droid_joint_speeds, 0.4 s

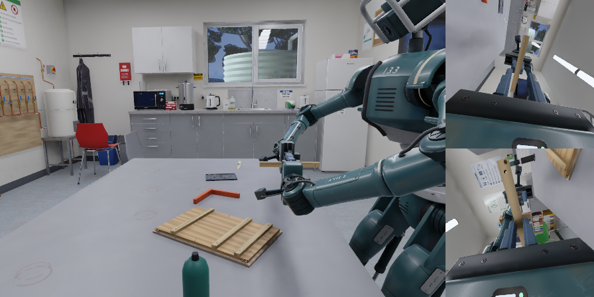R joints 57 50 -94 105 4 36 -40, 375 -13 172, 0 100 0, 0 0 -100, 15. L joints 58 56 -92 96 2 50 -35, 407 90 171, 0 -100 1, 1 1 100, 32. Torso joints 396. Base. Camera 538 922 404, 6 -98 -19, -100 -6 -1

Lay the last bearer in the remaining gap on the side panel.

[0.00, 0.00, 0.00, 0.00, 0.00, 0.00, 0.00, 1.00, -0.03, -0.26, 0.04, 0.08, -0.02, -0.34, 0.01, 0.71, 0.000, 0.000, 0.000, 0.000]
